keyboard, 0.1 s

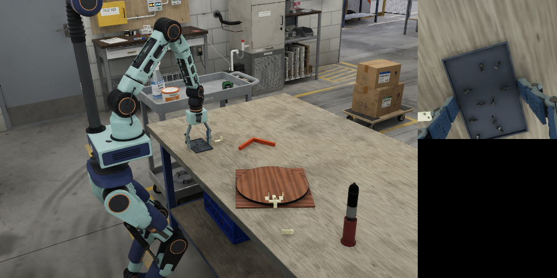R -104 859 1842, 0 100 1, -91 0 -41, 96. Base. Camera 1635, -3 41 91, 100 6 0

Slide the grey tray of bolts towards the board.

> d5 s11 e1 x17
